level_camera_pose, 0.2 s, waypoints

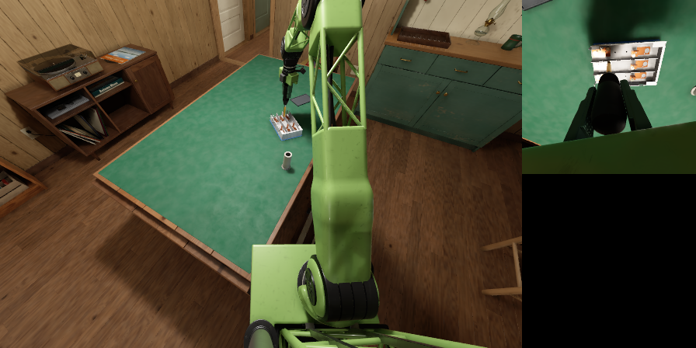R 145 587 979, 1 100 0, 51 0 -86, 37. Base. Head 0 54. Camera 773, 0 81 59, 100 0 0
R536647495501600500551500414037 B500500500 E500500

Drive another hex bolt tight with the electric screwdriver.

R536649495501600500551500414000
